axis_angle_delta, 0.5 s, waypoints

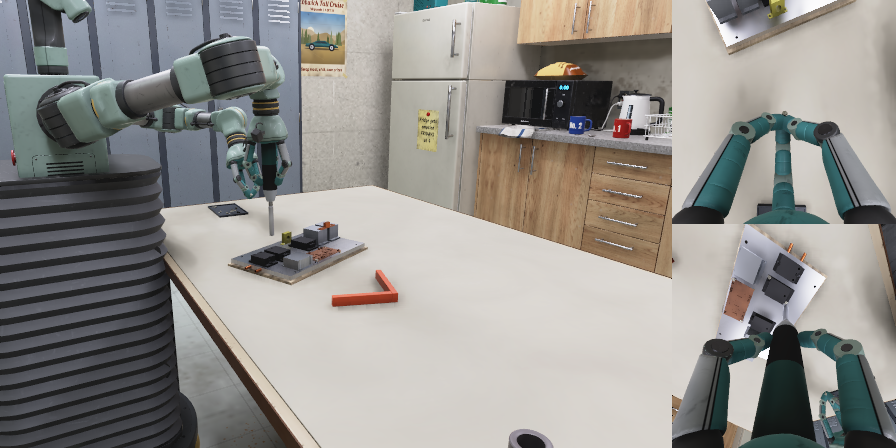R 440 -244 200, 5 2 -100, -39 92 -1, 26, tips 0 -22 145, 21 13 146, -14 9 145. L 487 36 107, 0 -55 -84, -86 -42 28, 0, tips 0 4 145, 4 -2 145, -5 -4 146. Base. Camera -10 -1335 421, 48 83 -27, 87 -50 1

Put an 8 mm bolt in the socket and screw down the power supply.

right position: 0.0 0.0 0.1; gripper: 1.2; thumb: 0.1 2.9 -1.7; index: -3.6 -2.2 -2.7; middle: 3.3 -1.9 -2.9
left position: 0.0 -0.1 0.0; rotation: -0.21 -0.54 -0.82 1.4; gripper: 4.8; thumb: 0.0 -2.8 -2.2; index: -3.5 1.9 -3.6; middle: 3.6 2.3 -3.8
base: 0.0 0.0 0.0
